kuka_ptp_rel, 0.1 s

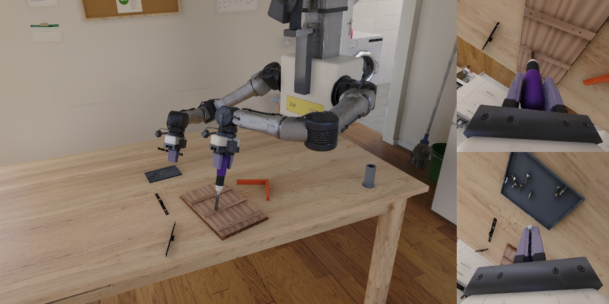R joints 46 43 -43 97 54 -86 95, 592 -285 80, 33 12 -94, -79 -50 -35, 2. L joints 89 22 -90 96 69 -91 -14, 572 62 181, 32 12 -94, -95 0 -32, 35. Torso joints 415. Base. Camera 1200 984 763, -52 -73 -43, -80 60 -4

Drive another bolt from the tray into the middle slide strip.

R: PTP_REL {A1 -0.25, A2 0.32, A3 -0.97, A4 2.12, A5 -2.73, A6 0.88, A7 -0.58}
R: GRIP(3.9)
L: PTP_REL {A1 0.23, A2 -0.07, A3 0.21, A4 0.04, A5 0.25, A6 -0.29, A7 0.01}
L: GRIP(1.4)
